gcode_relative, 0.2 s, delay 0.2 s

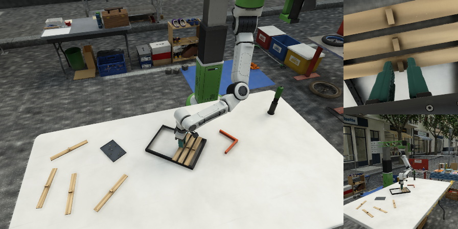R 613 -430 47, 0 -1 -100, 77 -63 0, 24. Base. Camera 1386 -648 1032, -72 15 -68, 23 97 -3

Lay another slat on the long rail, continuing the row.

G91 G1 X0.1 Y-1.0 Z12.9
